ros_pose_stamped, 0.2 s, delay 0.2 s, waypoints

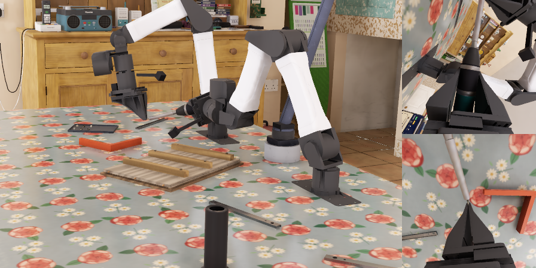R 295 -326 76, -10 18 -98, 75 66 5, 1. L 187 -215 114, -19 -98 -1, 34 -8 94, 34. Camera 938 1542 473, -40 -89 -22, -92 40 2
right_pose: {position: {x: 0.2948, y: -0.3265, z: 0.0762}, orientation: {x: -0.405, y: -0.908, z: -0.064, w: 0.084}}
right_gripper: {position: 0.0014}
left_pose: {position: {x: 0.1871, y: -0.2154, z: 0.1140}, orientation: {x: 0.710, y: 0.061, z: -0.189, w: 0.676}}
left_gripper: {position: 0.0344}

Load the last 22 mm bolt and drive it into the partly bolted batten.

right_pose: {position: {x: 0.2853, y: -0.3315, z: 0.0754}, orientation: {x: -0.437, y: -0.871, z: -0.225, w: 0.024}}
right_gripper: {position: 0.0009}
left_pose: {position: {x: 0.1827, y: -0.2158, z: 0.1145}, orientation: {x: 0.707, y: 0.056, z: -0.192, w: 0.678}}
left_gripper: {position: 0.0246}
